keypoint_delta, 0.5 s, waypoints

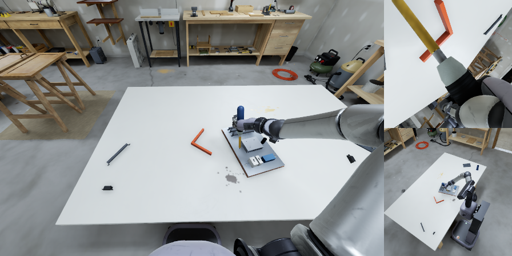R 227 461 445, 2 37 93, -95 30 -10, 0, tips 14 56 98, 18 60 104, 4 31 101, -11 45 101. Base. Head 0 50. Camera 1409, 0 76 65, 100 0 0

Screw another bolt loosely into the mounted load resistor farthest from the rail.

R504506563494455513493451515t501510493i500492499m500498499r500498499 B500500500
